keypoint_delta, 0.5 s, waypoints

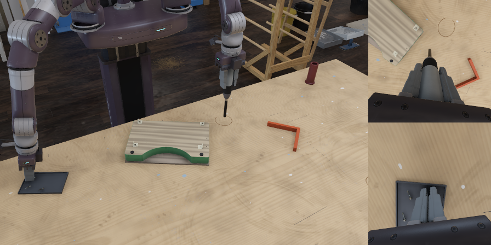R -548 880 815, -19 98 -6, -28 0 96, 6. L 155 646 1047, 0 100 0, 89 0 46, 32. Base. Camera 899, 0 62 78, 100 1 0

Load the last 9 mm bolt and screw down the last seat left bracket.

R506500490489500517503500507 L501499500490501496508501504 B500500500
